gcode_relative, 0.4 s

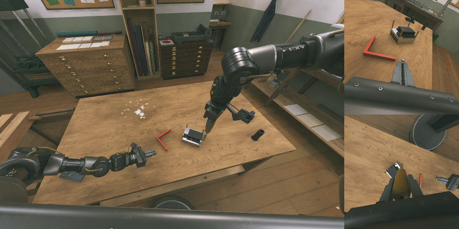R 466 -170 361, 0 1 -100, -75 67 0, 35. L 424 126 101, 44 -79 -42, -83 -54 14, 4. Base. Camera 129 2 799, 66 2 -75, 3 -100 0

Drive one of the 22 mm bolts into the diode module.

T1 G91 G1 X-3.8 Y74.3 Z-18.3 A0.0 B0.0 C0.0 S0.0
T2 G91 G1 X21.4 Y-79.1 Z8.1 A-6.9 B-10.5 C-2.1 S0.5
